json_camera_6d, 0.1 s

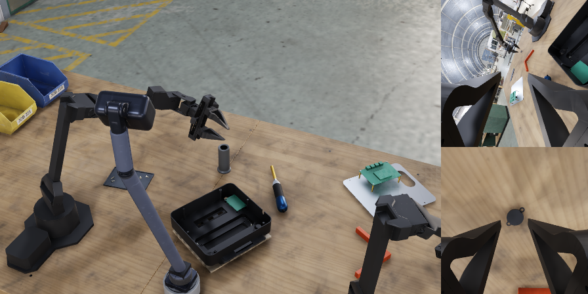R 639 403 1455, 1 78 63, -78 41 -48, 37. L 11 -44 1689, 78 52 -36, -34 83 45, 37. Camera 1282, -2 -78 -63
{"right": {"position": [0.639, 0.403, 1.455], "rotation": [0.632, 0.484, -0.605, -0.775, 0.406, -0.484], "gripper": 0.037}, "left": {"position": [0.011, -0.044, 1.689], "rotation": [-0.533, 0.228, -0.815, -0.338, 0.826, 0.452], "gripper": 0.037}}

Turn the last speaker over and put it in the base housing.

{"right": {"position": [0.639, 0.405, 1.456], "rotation": [0.632, 0.483, -0.606, -0.775, 0.407, -0.484], "gripper": 0.037}, "left": {"position": [0.011, -0.044, 1.689], "rotation": [-0.532, 0.227, -0.816, -0.339, 0.826, 0.450], "gripper": 0.037}}
